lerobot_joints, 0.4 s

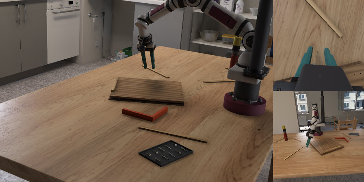R joints 2 58 67 -45 69 71, 509 -111 64, -3 -37 -93, -98 -18 10, 30. Camera -309 1556 567, 44 -84 -32, -87 -49 6
{"j1.pos": 2.3, "j2.pos": 57.6, "j3.pos": 67.1, "j4.pos": -44.7, "j5.pos": 68.9, "j6.pos": 71.1, "grip.pos": 37}

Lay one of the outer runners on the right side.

{"j1.pos": 7.8, "j2.pos": 58.2, "j3.pos": 69.3, "j4.pos": -54.4, "j5.pos": 67.9, "j6.pos": 77.5, "grip.pos": 37}
